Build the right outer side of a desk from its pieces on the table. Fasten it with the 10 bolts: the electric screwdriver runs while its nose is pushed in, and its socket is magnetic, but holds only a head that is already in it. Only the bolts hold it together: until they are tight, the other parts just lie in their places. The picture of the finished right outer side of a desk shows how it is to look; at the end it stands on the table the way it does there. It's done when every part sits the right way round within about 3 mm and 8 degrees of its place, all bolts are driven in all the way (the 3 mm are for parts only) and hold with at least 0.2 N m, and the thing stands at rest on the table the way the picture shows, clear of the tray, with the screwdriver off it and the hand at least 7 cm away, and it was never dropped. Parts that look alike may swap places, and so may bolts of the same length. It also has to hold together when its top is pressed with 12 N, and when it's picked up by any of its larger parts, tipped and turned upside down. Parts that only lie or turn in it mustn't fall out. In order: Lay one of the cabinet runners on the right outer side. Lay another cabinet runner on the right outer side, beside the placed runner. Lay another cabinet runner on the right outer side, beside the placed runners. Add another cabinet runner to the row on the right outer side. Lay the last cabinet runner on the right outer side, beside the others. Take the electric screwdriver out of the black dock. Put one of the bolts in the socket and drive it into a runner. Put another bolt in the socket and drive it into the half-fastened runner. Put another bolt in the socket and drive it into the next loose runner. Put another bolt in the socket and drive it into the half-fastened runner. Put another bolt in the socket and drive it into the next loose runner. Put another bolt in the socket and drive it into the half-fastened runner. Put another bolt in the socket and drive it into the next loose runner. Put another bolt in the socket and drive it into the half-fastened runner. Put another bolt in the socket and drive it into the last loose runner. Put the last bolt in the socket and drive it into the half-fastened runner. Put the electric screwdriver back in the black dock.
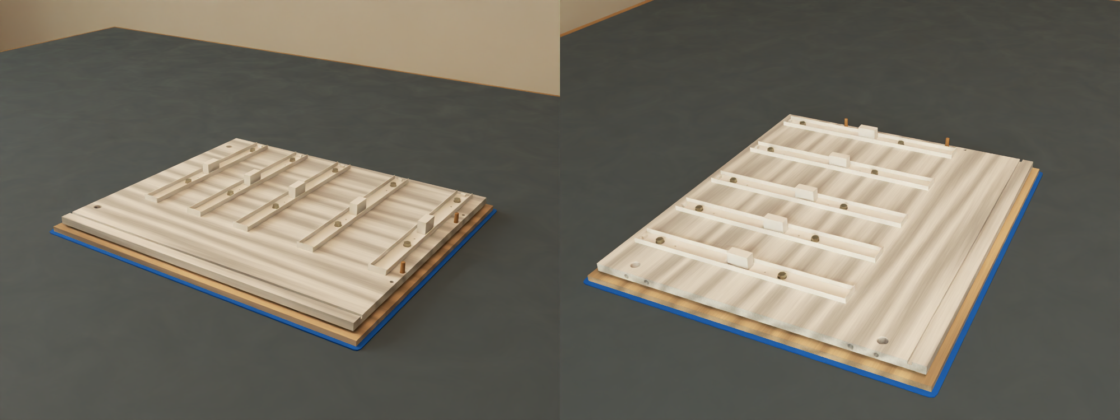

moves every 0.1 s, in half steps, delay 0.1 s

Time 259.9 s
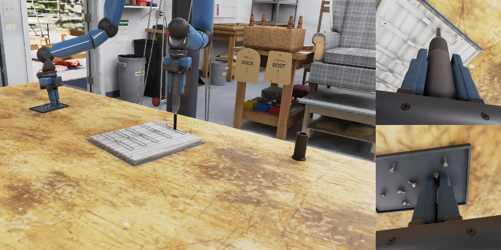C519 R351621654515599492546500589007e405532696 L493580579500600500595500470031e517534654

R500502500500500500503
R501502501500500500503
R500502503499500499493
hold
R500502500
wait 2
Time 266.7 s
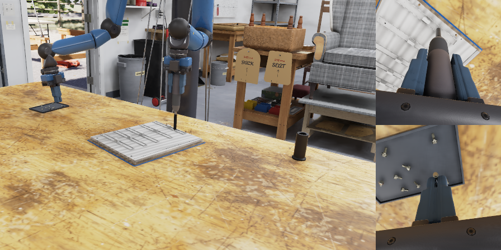C519 R358615651520598494562492578002e409533696 L493580579500600500595500470031e517534654

R553494472513542488500 L496502501
R555496471515544486500 L499502499
R555496471515542486500 L502502496
R555496471516542488500
R555496471519542488500 L506504497
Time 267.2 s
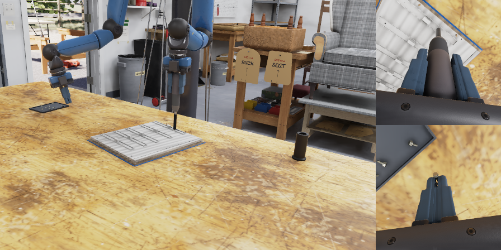C519 R373614643529596498585475545002e412533695 L493580579500600501595500470031e517534653

R556496470519542488500 L504504499
R556496470520542489500 L500506503
R555496471520542489500 L500508503
R555496471520542489500 L500510503
R555496471522542491500 L499512501
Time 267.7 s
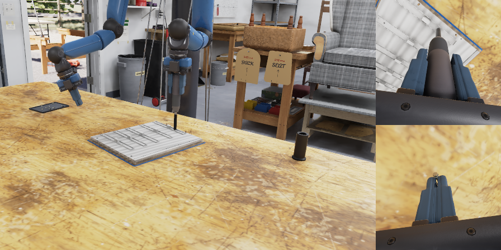C519 R388613634539592502592461502002e412532691 L493581579500600499595500470031e517534654

R555496471524540491500
R556496470524540491500 L501512501
R555496468523540492500 L501512501
R556496470524540491500
R555496468526540492500 L501512501
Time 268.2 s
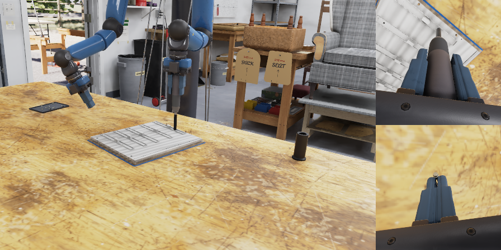C519 R404612626548587506581458458002e413531686 L493582579501600499595499470031e517534654

R555496468527538494500
R556496470529538493500
R555496471529538493500
R555496471530536494500 L501512504
R554494469528536495500
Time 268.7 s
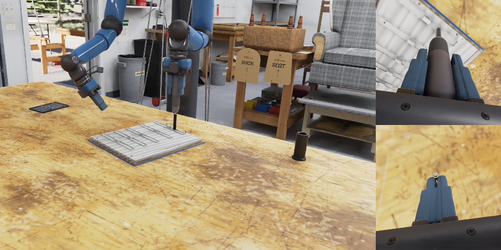C519 R419611618557582511557471423002e413529678 L493582579500600499595500470031e517534654

R554494469528536495500 L501514501
R549496474527532494500
R545498478524526497500
R537498484517518498500 L501516501
R529496490511512498500
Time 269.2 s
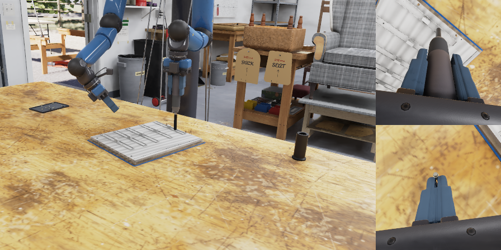C519 R432610611563577513532489406002e414526670 L493582579500600500595500470031e517534654

R520498495507508499500
R510500496504504499500
R504500499
R501500499500500500500
hold
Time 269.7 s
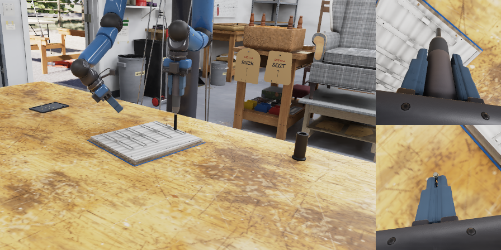C519 R435610611564575513529493404002e415526669 L493582579500600500595500470031e517534654

hold
hold
hold
hold
hold
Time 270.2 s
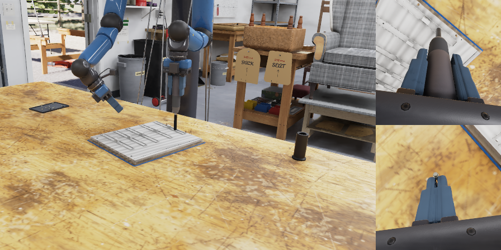C519 R435610611564575513529493405002e415526669 L493582579500600500595500470031e517534654

hold
hold
hold
hold
hold
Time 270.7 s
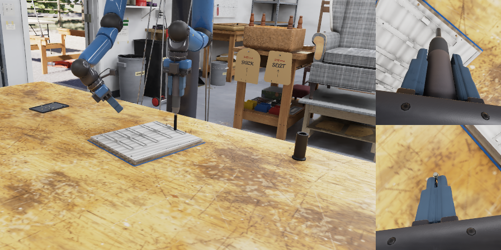C519 R435610611564575513529493405002e415526669 L493582579500600500595500470031e517534654

hold
hold
hold
hold
hold
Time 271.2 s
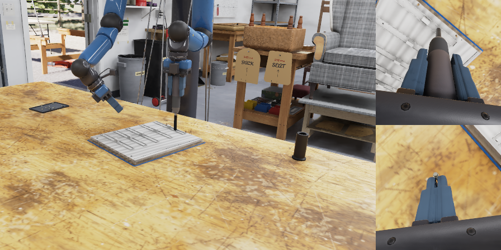C519 R435610610564575513529493405002e415526669 L493583579500600500595500470031e517534654

hold
hold
hold
hold
hold
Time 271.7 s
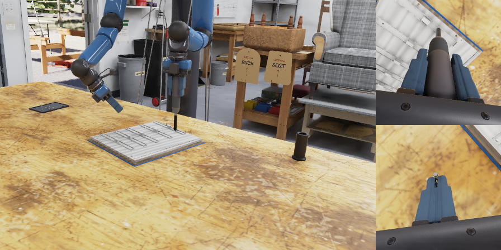C519 R435610611564575513529493405002e415526669 L493583579500600500595500470031e517534654

hold
L500510503
hold
hold
hold
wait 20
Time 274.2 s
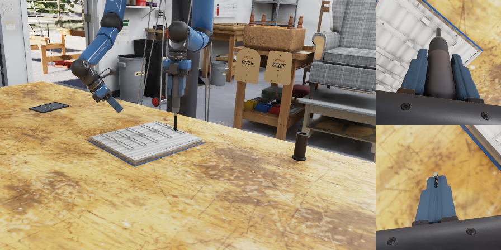C519 R435610611564575513529493405002e415526669 L493583579500600499595499470031e517534655

hold
hold
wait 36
L501508501
L501502501
L501494501
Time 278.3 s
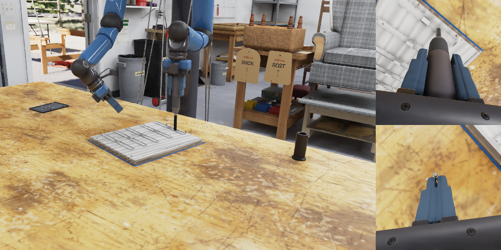C519 R435610610564575513529493405002e415526669 L493583579500600499595500470031e517534655

L499488501501500501500
L496478504
L485464514503496506500
L469462526504492513500
L452468539506488519500
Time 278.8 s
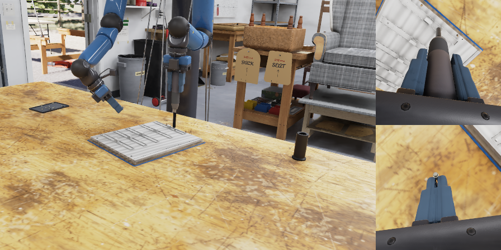C519 R435610610564575514529493404002e415526669 L491577581497600501596503472031e517534655

L434474553509484524500
L423478561512482530500
L415480565513480532500
L418480565514480530500
L426486558515484527500
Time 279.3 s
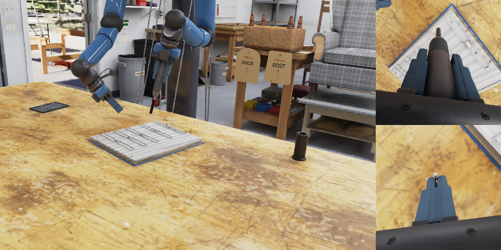C519 R435610610564575514529493404002e415526669 L471571597472596508595529489031e523533663

L437494547512488525500
L455502534508490517500
L470508520505494509500
L484510509
L494506503
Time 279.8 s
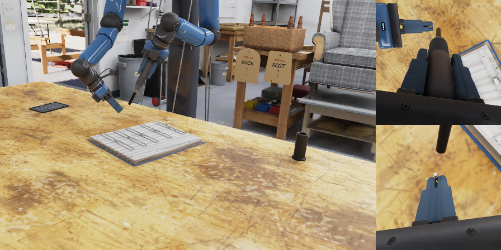C519 R435610610564575514529493404002e415526669 L458571607457589513590543501031e527532665

hold
hold
hold
hold
L500498500
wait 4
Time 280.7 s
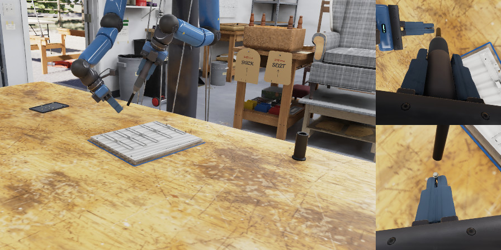C519 R435610610564575514529493404002e415526669 L458572607457589513590544501031e527532665

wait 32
L494498500
L489496500
L485496498
L485496498
L489500497
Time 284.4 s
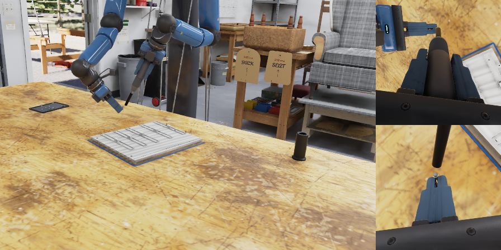C519 R435610610564575514529493404002e415526669 L455572606457589513590543501031e526533663

R500498500 L493504498
R500500500 L497506500
R500498500 L499508499
L497506500
L497504500
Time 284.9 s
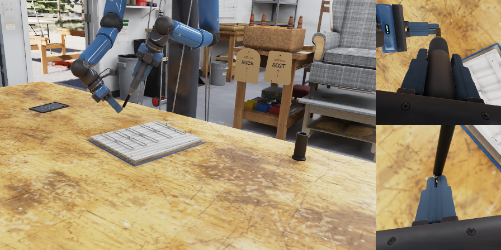C519 R435610610564576514529493404002e415526669 L453573606456589513590544501031e526533662

L497504503
L498502507
R501496501 L497502511497498500500
L495502515494498500500
L493498525486494497500
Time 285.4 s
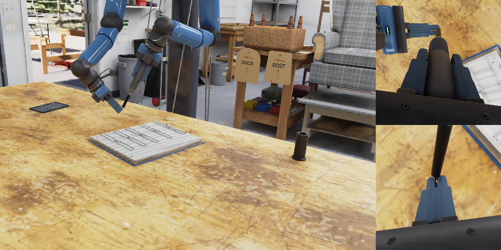C519 R435610611564576514529493405002e415526669 L453574608457590510590543501031e528532663

L491498538478490493500
L490498542475488493500
L491500541475492493500
L492500529471518492500
L494502520468548489500
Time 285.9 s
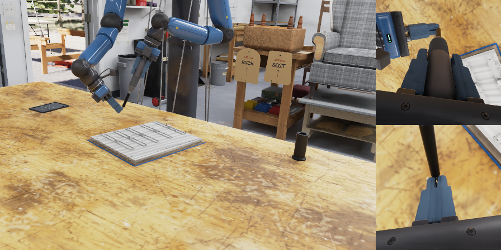C519 R435610611564576514529493405001e415526669 L451573617463591484593536492031e544529661

L495502510469562488500
L497502503474566486500
L499502501476568486500
L499502501475568488500
L500502503475568488500
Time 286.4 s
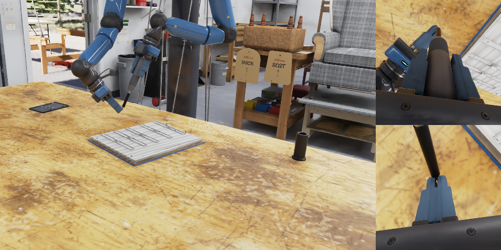C519 R435610610564576514529493405001e415526670 L450573618463591482572515432031e545529660

L500502503475568488500
L498502504478562488500
L497502506481552488500
L498502504490532493500
L500502503499514499500
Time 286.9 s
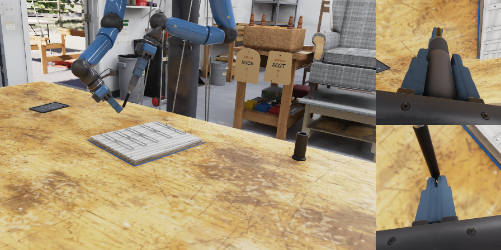C519 R435610611564576514529493405002e415526669 L450573618464591481531493405031e545529659

hold
hold
hold
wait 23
R501500499500500500515
R501500499500500500512 L500500500
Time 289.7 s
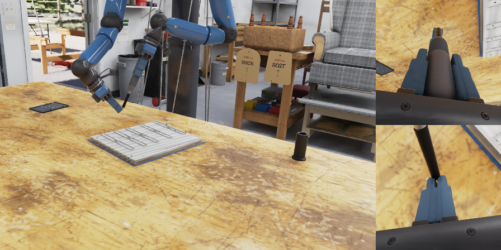C519 R435610611564576514529493405002e415526669 L450573618463591482530493405031e545529659

L500498497
L501496499
R499502501 L501494499
R496504501 L503492500
R489506502496498501495 L504488502
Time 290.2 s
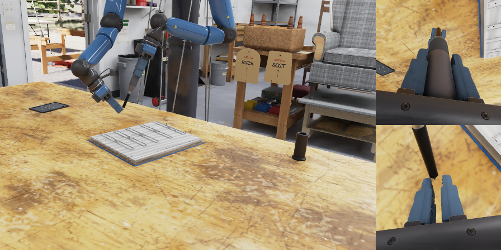C519 R435610610564576514529493405014e415525669 L451573618463592483529494405031e544529660

R474510505490492504500 L510484502500498500500
R456510511483486505500 L516482499503494497500
R434508517474478508500 L520484492506490495500
R419508521467470511500 L525488483509486492500
R409506522464466514500 L532494473513480491500
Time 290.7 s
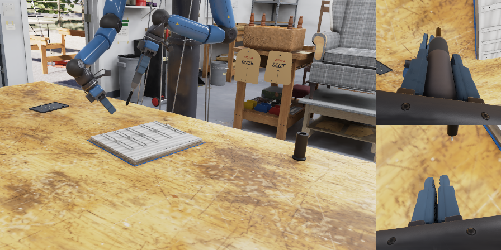C519 R423613613558581509542479412007e413528675 L455569617467593485535497406031e543529662

R403504525463462516500 L541502465515474486500
R400504525463460518500 L547508456516468482500
R399506523464458520500 L550512451518464481500
R399506523468458521500 L549514452516464479500
R399506523469458523500 L547514456513468482500
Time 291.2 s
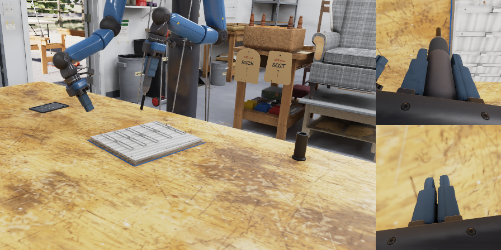C519 R395614620543590498575463445007e410530684 L467571605485599493560504420031e530532662

R399504523469458523500 L540512463509472483500
R400504525471456524500 L531512471508478485500
R400502525472456526500 L522512480506484489500
R399502523473456527500 L515508486503490494500
R399502523478456529500 L506504495500496497500
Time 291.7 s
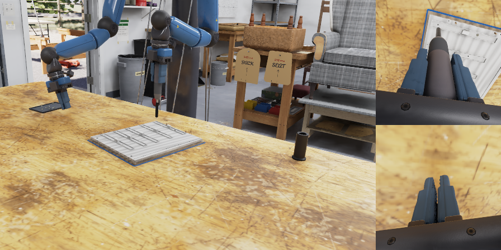C519 R368615627525596486596474490007e405531688 L475575597499600500576501435031e524534659

R403502522481458529500 L501502499
R414502519483462526500
R433500516488470519500
R454500510491480514500
R473500506495488510500
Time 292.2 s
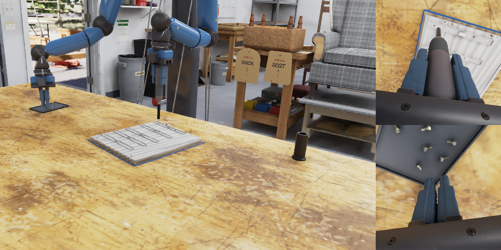C519 R345616633510597476596497527007e399529689 L476576596500600500576500435031e524534658

R490500504
hold
hold
hold
hold
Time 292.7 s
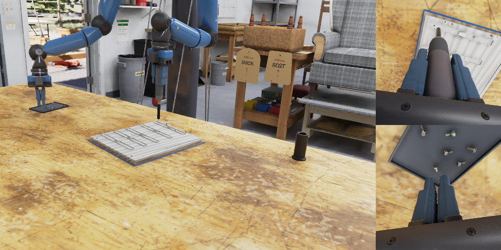C519 R343616633508597476595500530007e399529689 L476576596500600500576500435031e524534658

hold
hold
hold
hold
hold
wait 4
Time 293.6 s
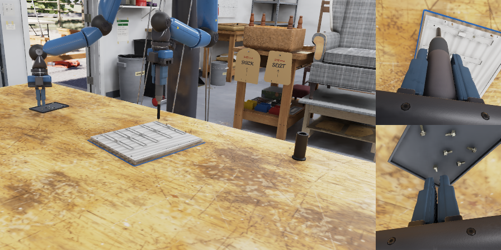C519 R343616633508597476595500530007e399529689 L476576596500600500576500435031e524534658

hold
hold
hold
hold
hold
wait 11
